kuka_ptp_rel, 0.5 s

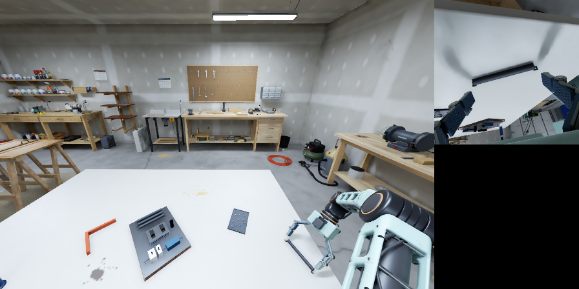R joints 52 63 20 69 2 83 31, 437 -240 38, -22 59 -78, -94 -35 0, 138. Torso joints 305. Base. Camera 13 135 719, 93 0 -37, 0 -100 0

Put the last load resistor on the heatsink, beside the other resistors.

PTP_REL {A1 -0.45, A2 3.03, A3 -0.45, A4 -1.92, A5 -0.06, A6 -0.71, A7 -0.67}
